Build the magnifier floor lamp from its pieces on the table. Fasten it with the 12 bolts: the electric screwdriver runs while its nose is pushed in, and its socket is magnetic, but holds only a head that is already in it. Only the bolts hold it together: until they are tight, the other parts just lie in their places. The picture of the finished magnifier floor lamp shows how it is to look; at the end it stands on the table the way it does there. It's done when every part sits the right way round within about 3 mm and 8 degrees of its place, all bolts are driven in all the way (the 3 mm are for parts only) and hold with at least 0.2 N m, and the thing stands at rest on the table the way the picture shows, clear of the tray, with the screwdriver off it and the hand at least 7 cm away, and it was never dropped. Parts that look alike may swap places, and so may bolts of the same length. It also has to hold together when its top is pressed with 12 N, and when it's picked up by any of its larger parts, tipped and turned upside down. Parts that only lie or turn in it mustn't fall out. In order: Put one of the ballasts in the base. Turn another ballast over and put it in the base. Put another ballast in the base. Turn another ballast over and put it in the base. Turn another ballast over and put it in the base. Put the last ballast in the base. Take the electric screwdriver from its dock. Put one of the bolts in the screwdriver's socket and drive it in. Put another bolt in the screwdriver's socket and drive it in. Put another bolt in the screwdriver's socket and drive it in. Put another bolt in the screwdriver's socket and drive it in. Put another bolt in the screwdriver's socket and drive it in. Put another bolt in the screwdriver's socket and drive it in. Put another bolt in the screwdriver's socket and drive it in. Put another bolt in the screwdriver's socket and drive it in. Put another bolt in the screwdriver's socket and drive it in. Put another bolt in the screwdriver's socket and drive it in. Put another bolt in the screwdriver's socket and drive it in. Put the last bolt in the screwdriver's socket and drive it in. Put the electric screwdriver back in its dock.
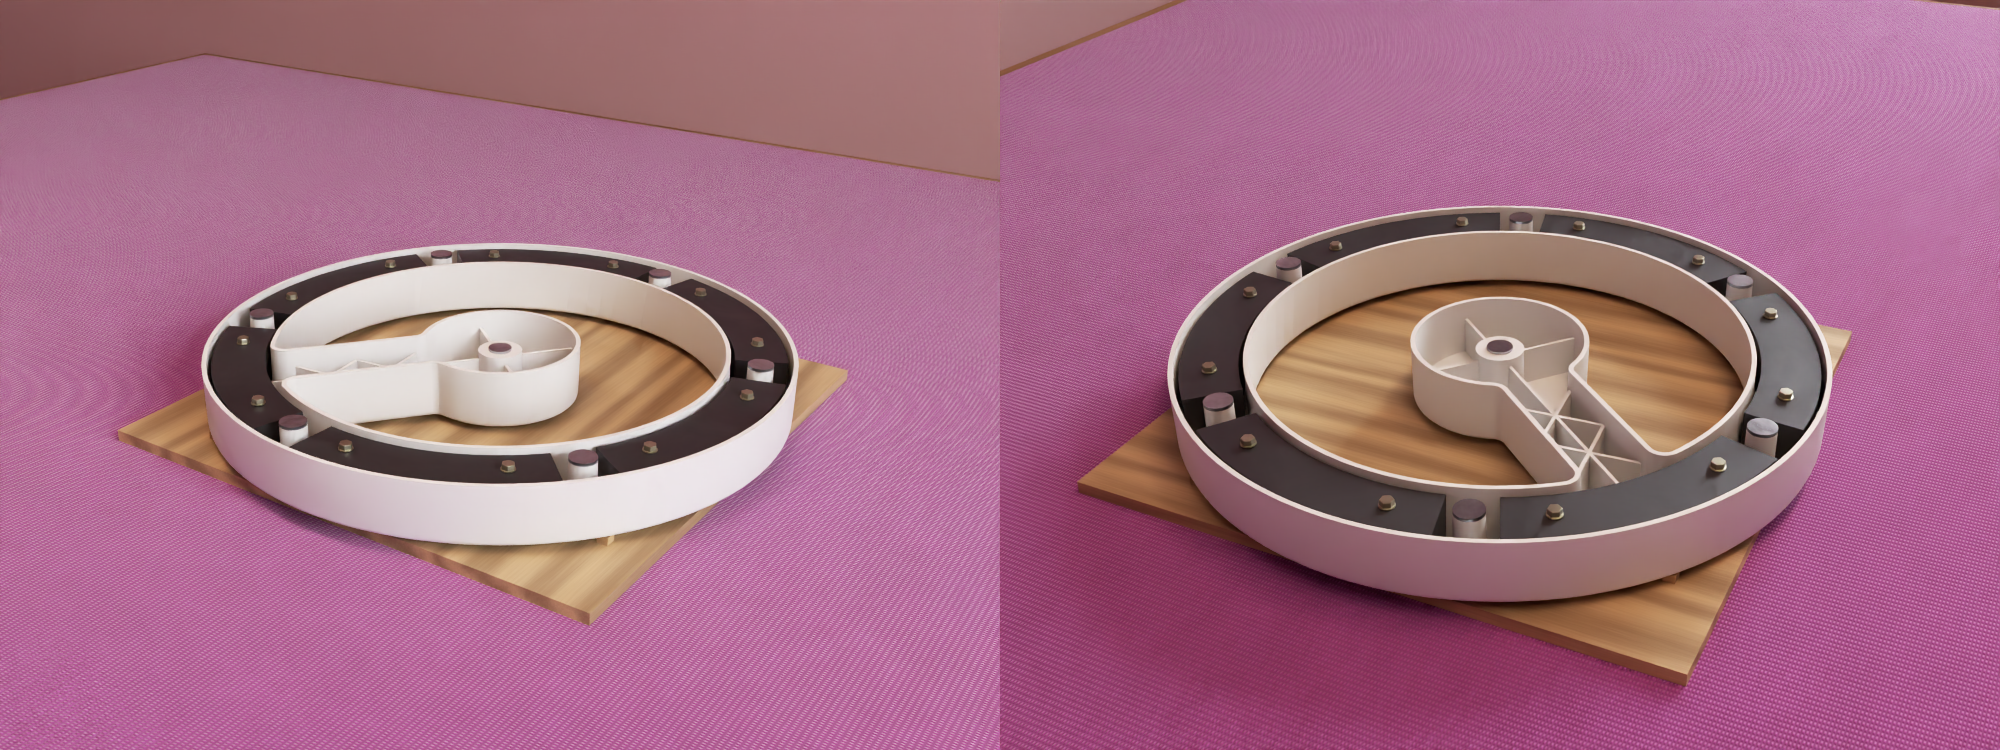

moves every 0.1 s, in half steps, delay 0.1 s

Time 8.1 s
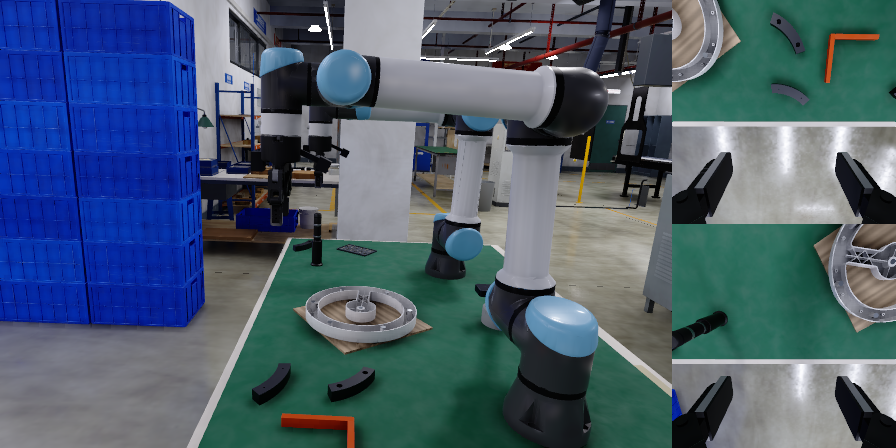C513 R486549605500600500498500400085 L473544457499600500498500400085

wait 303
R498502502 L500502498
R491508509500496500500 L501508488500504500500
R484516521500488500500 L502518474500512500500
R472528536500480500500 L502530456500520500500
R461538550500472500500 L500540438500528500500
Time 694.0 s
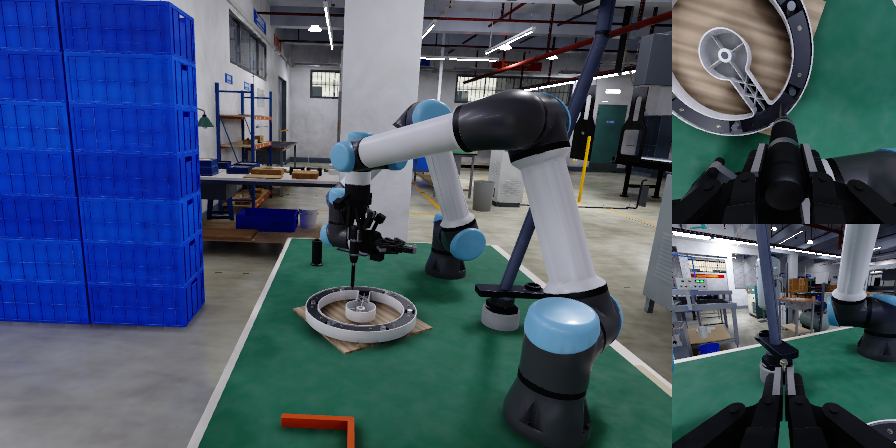C513 R559589566586500448448500414002 L516581570499600501424499565029

hold
hold
hold
hold
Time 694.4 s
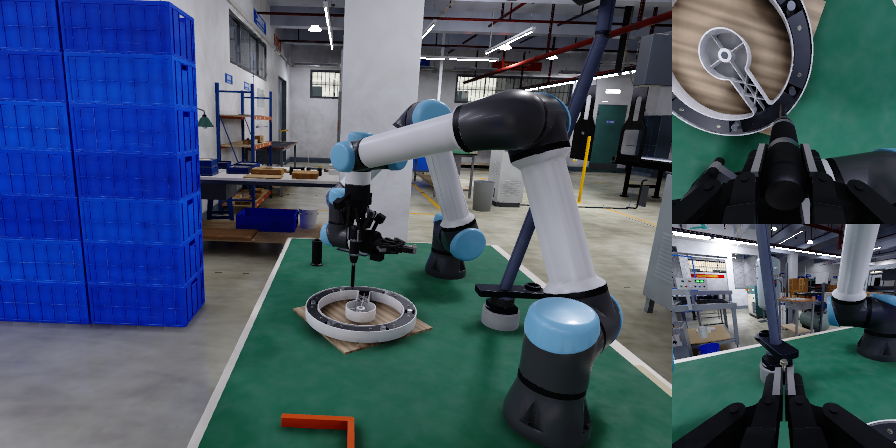C513 R559589566586500448448500414002 L516581570499600501424499565029

hold
hold
hold
L500512500
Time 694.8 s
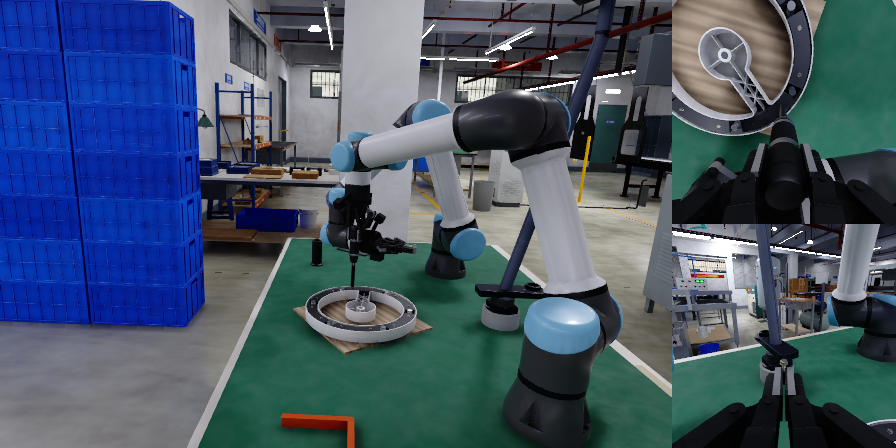C513 R559589566586500448448500414002 L516581570499600501424499565029

L500506500
L500498498
L502488498
L500482500
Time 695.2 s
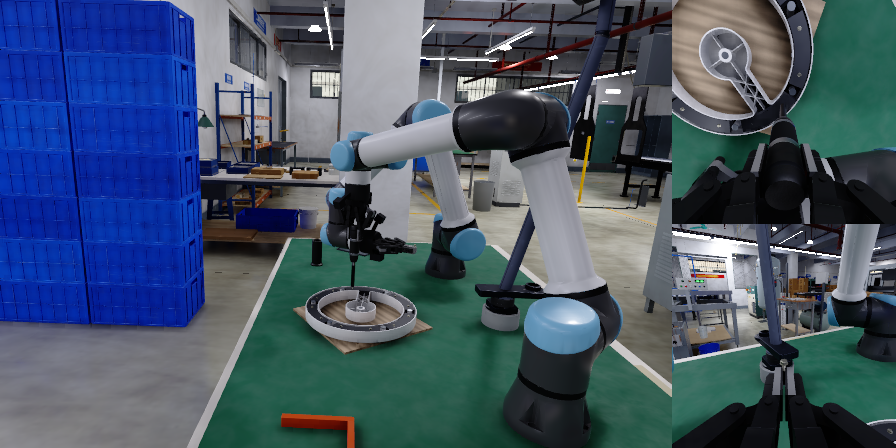C513 R559589566586500448448500414002 L516580570499600501424499565029

L500474500
L500472500
L500478500
L500488500
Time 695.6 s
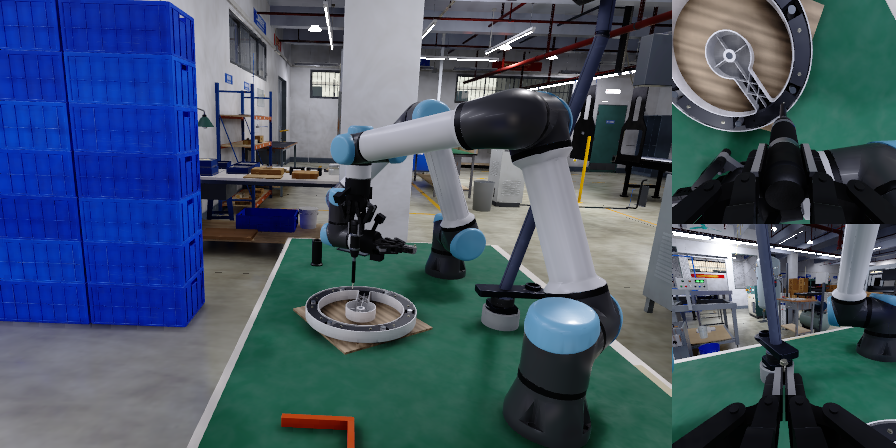C513 R559589566586500448448500414002 L516576570500600500424499565029

hold
hold
hold
hold
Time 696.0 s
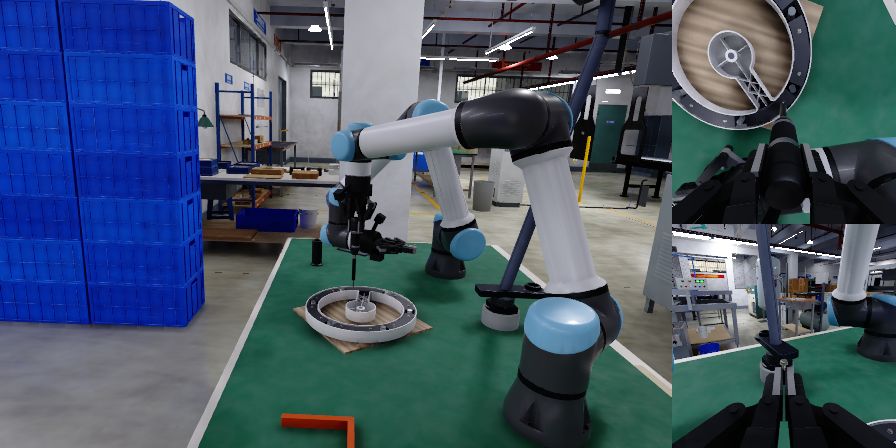C513 R559589566586500448448500414002 L516575570500600500424500565029

hold
hold
hold
hold
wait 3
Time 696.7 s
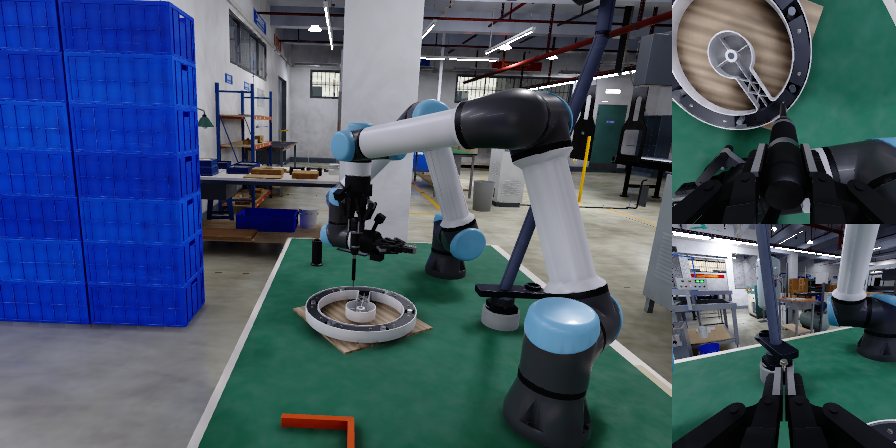C513 R559589566586500448448500414002 L516575570500600500424500565029

hold
hold
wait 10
L498500500
hold
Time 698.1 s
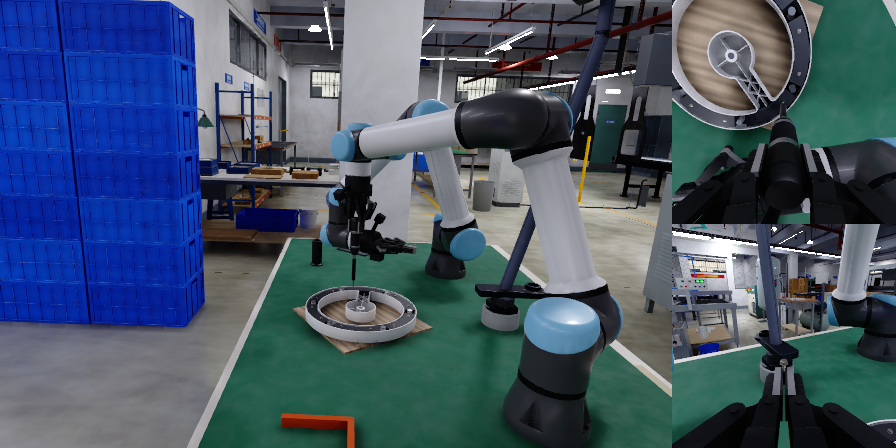C513 R559589566586500448448500414002 L516575570500600500424500565029

L498502500
L498504500
L498508500
L500506500
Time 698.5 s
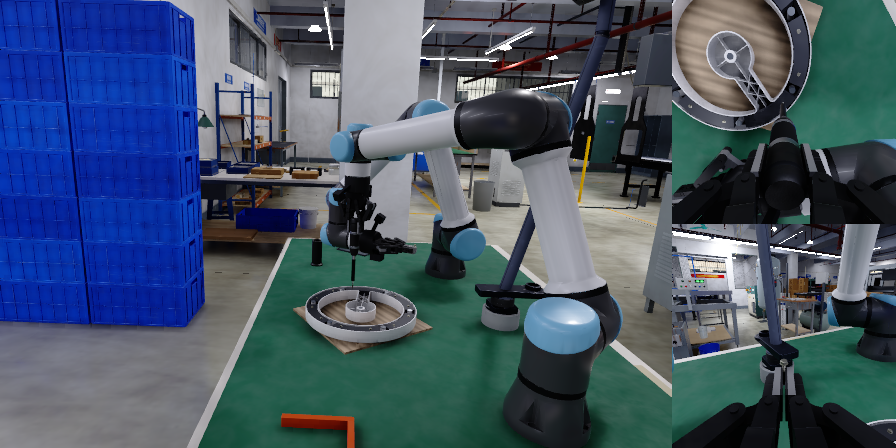C513 R559589566586500448448500414002 L515576570500600500424500565029

L500506500
L500504500
L500506500
hold
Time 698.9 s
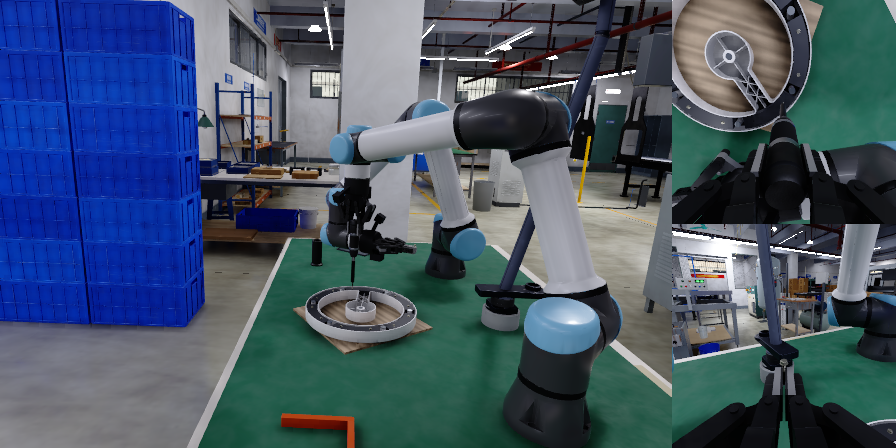C513 R559589566586500448448500414002 L515577570500600500424500565029

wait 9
L500502500
L500500500
L502498500
L502496500
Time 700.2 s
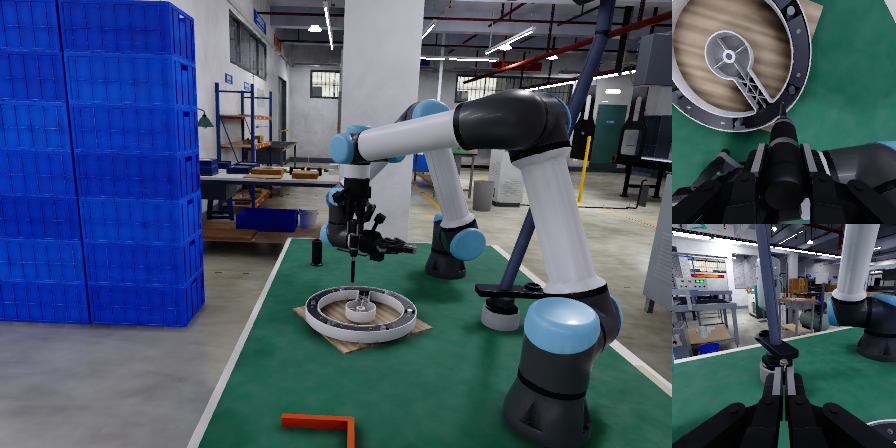C513 R559589566586500448448500414002 L515576570500600500424500565029

hold
hold
L500500500
L500504500
L500506500
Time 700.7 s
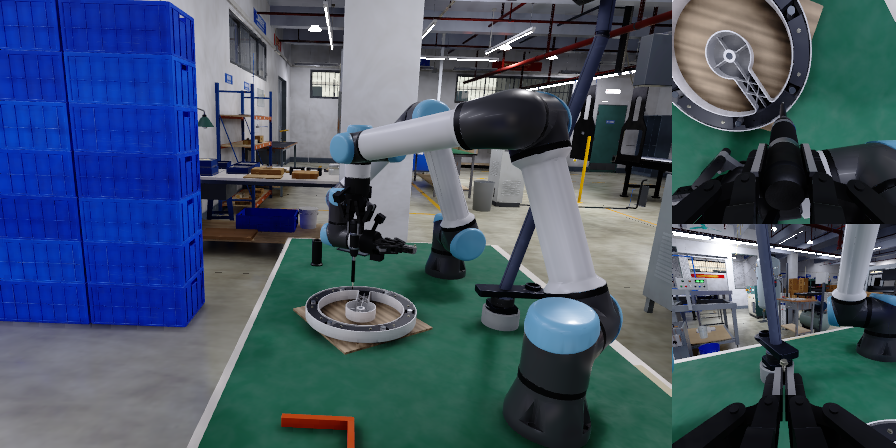C513 R559589566586500448448500414002 L515576570500600500424500565029

L500504500
L500502500
hold
hold
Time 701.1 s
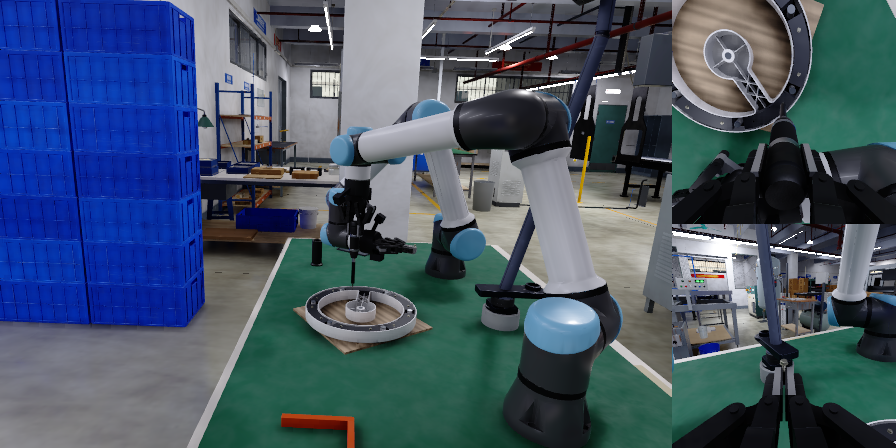C513 R559589566586500448448500414002 L515578570500600500424499565029

hold
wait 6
L500500500
L500504500
L500506500
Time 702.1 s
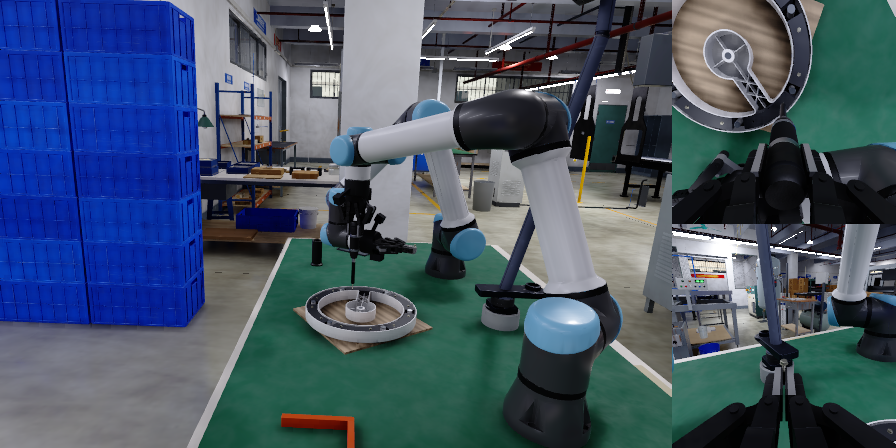C513 R559589566586500448448500414002 L515578570500600500424499565029

L500508498
L500508498
L500508498
L500506498
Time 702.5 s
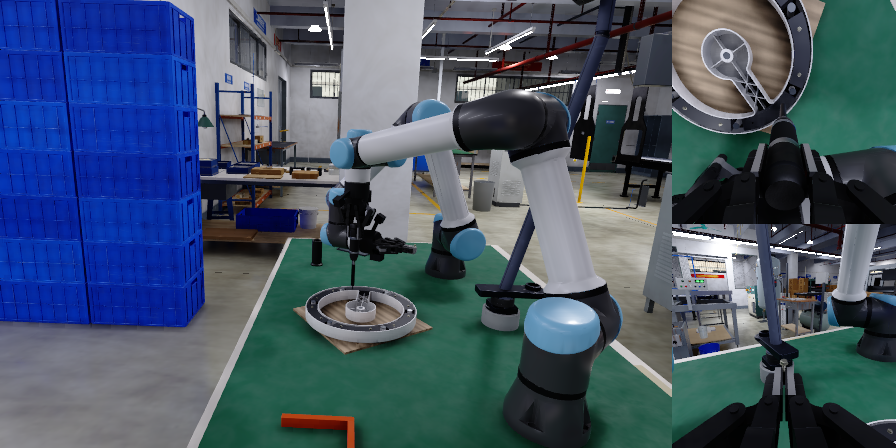C513 R559589566586500448448500414002 L515580570500600501424499565029

L502504496
L503504494
L503502494
L502504496
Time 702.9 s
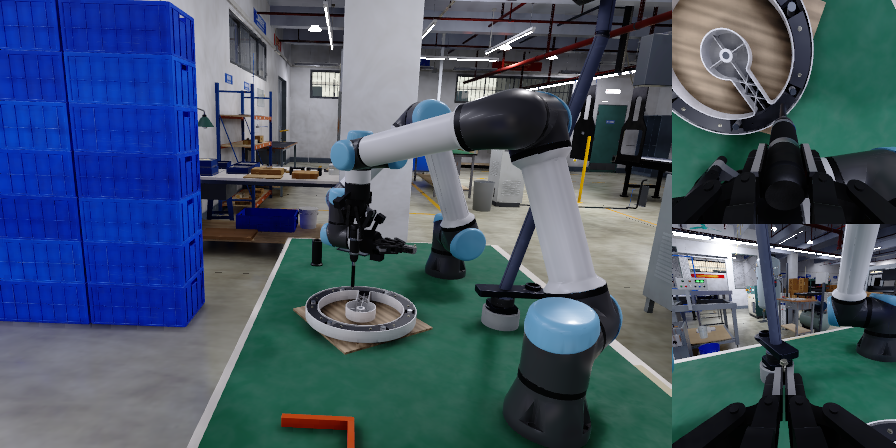C513 R559589566586500448448500414002 L516580569499600502424498565029

hold
L500506502
L500508504
L500510504
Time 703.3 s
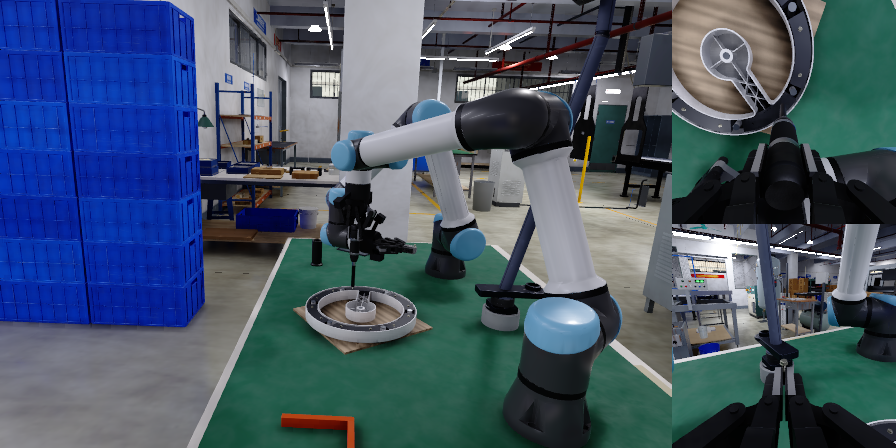C513 R559589566586500448448500414002 L516580569499600501424499565029

L502510502
L502510500
hold
L500510500
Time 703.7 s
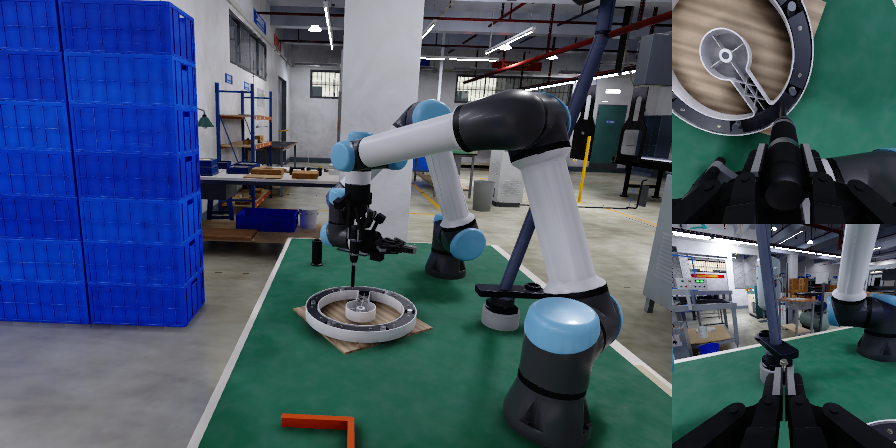C513 R559589566586500448448500414002 L516581569499600501424499565029

hold
hold
hold
hold
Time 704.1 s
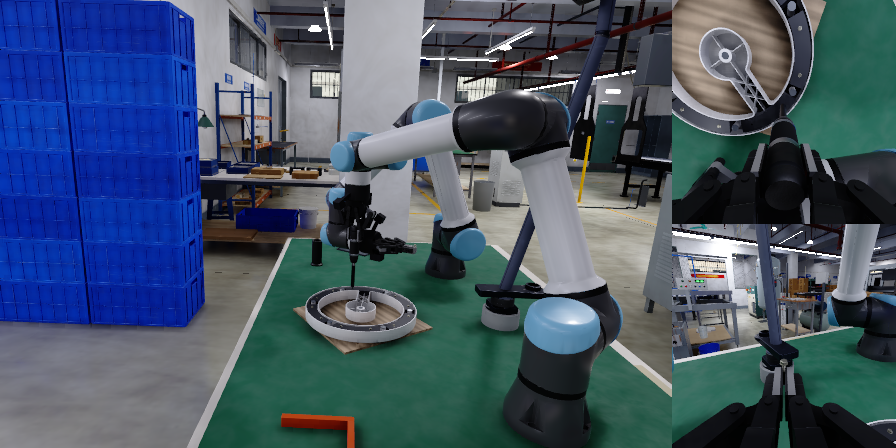C513 R559589566586500448448500414002 L516581570499600501424499565029

L502510498
hold
hold
L500510500
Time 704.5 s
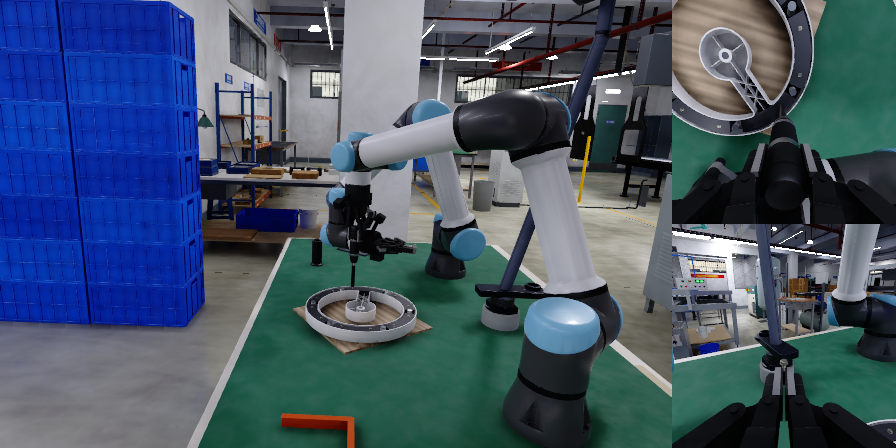C513 R559589566586500448448500414002 L516581569499600501424499565029

hold
hold
hold
hold
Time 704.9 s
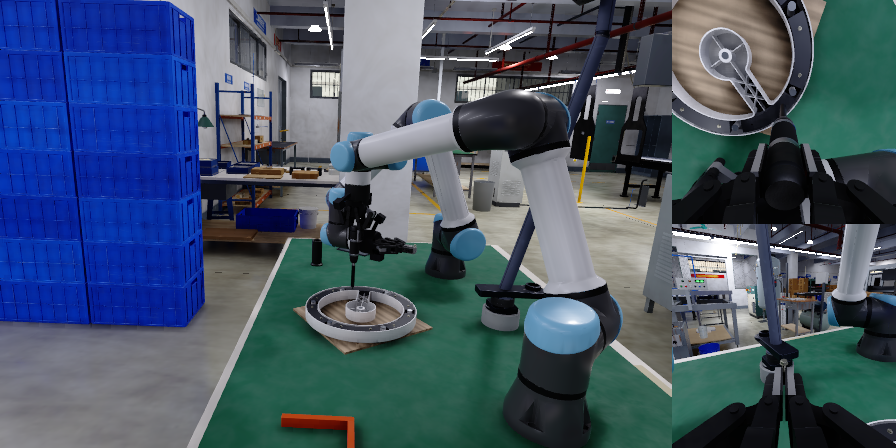C513 R559589566586500448448500414002 L516581569499600501424499565029

hold
hold
hold
hold
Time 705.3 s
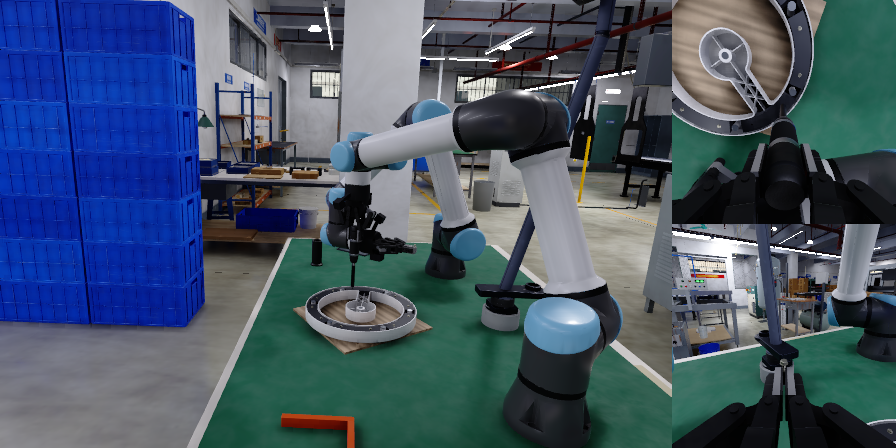C513 R559589566586500448448500414002 L516581569499600501424499565029

L502512500
hold
hold
hold
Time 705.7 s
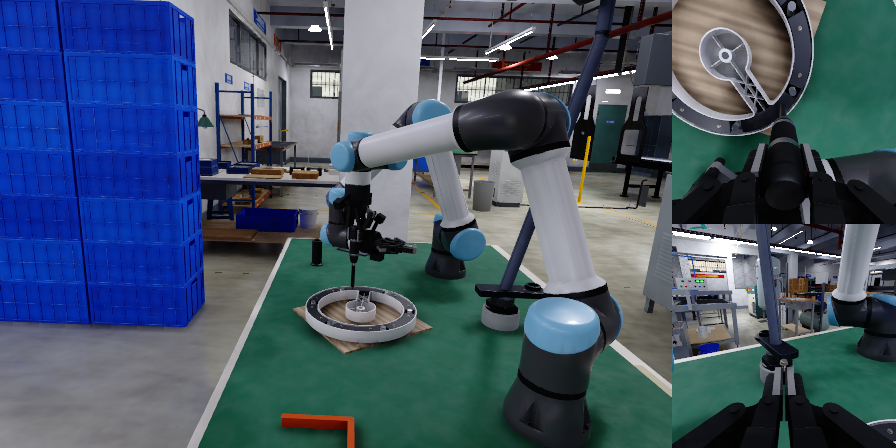C513 R559589566586500448448500414002 L516581570499600500424499565029

hold
hold
L500514498
hold
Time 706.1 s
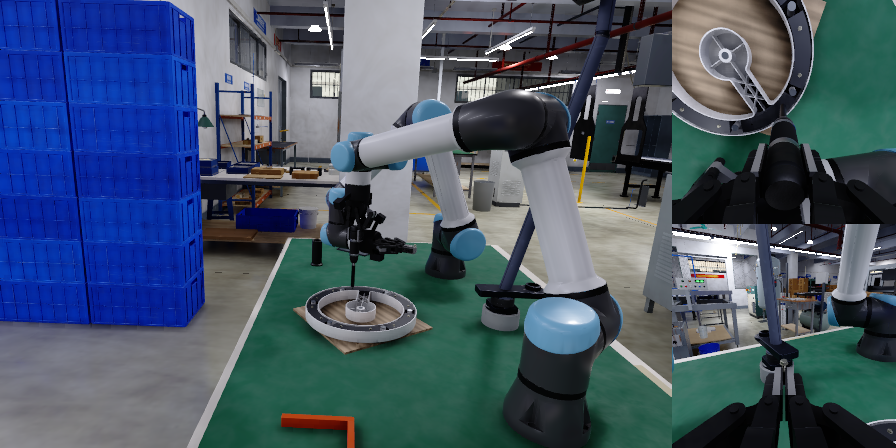C513 R559589566586500448448500414002 L516581570499600501424499565029

hold
L502514500
hold
hold
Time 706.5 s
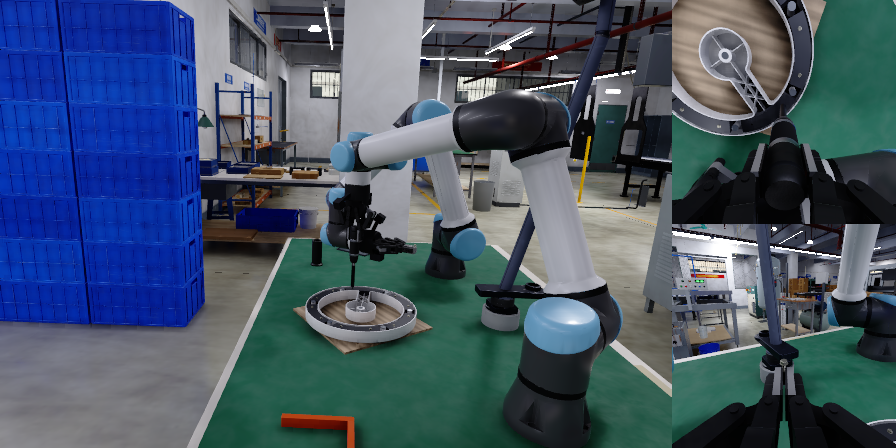C513 R559589566586500448448500414002 L516581570499600501424499565029

hold
hold
hold
hold
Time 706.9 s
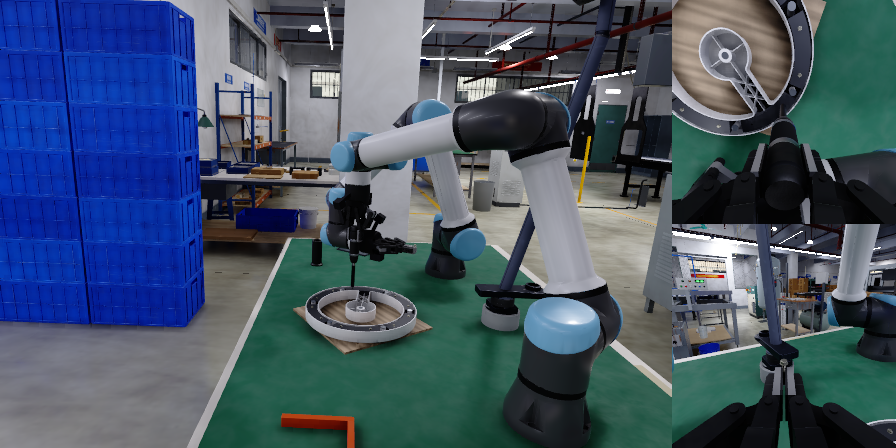C513 R559589566586500448448500414002 L516581570499600501424499565029

hold
hold
hold
hold
